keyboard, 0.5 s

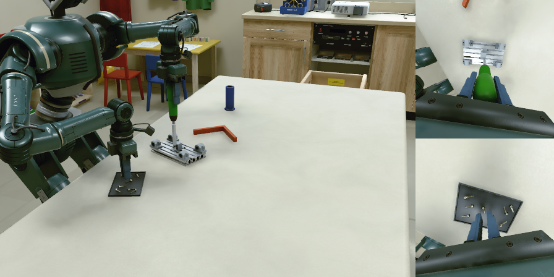R -259 646 1235, 0 100 0, 50 0 -86, 12. L -122 468 1429, 0 100 0, 62 0 -78, 36. Base. Camera 682, 0 39 92, 100 1 0

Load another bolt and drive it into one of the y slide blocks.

R> a1 f13 L> f4 s1 x10
